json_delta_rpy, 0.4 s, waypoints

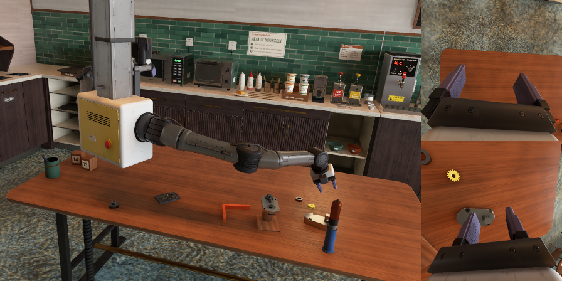R 518 -811 178, 43 -26 -86, 34 -84 42, 51. L 547 382 519, 56 15 -82, 26 -97 0, 94. Base. Camera -978 -1231 867, 77 55 -33, 60 -80 6

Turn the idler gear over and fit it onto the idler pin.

{"right": {"position": {"x": 50.4, "y": 41.2, "z": -30.7}, "rotation": {"roll": 13.2, "pitch": -10.4, "yaw": -20.6}}, "left": {"position": {"x": -0.2, "y": 0.0, "z": -0.1}}}
